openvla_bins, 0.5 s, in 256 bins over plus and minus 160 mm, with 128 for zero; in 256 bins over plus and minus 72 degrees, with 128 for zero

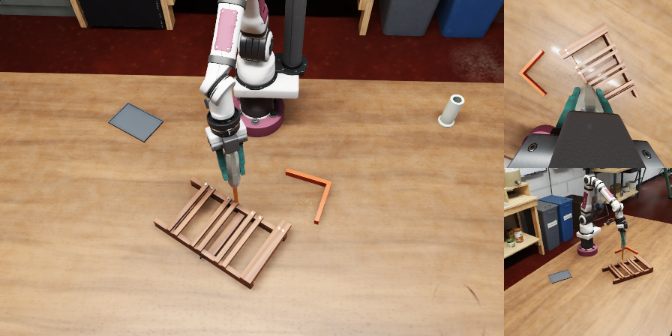R -43 10 1042, 9 70 71, -94 30 -17, 30. Camera 1084, -3 -55 -84

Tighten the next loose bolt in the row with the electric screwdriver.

128 128 128 128 128 128 0
